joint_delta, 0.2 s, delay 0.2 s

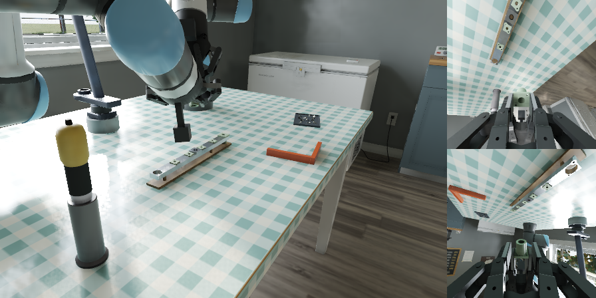R joints -3 13 108 77 41 31, 474 -128 197, -41 78 -48, -85 -52 -12, 35. L joints 39 10 111 150 86 -20, 444 -83 217, 33 -36 -87, 85 52 11, 25. Camera 843 -585 342, -49 78 -39, 84 54 3

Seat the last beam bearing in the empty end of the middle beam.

R466494461469563466502 L503489498484507511490
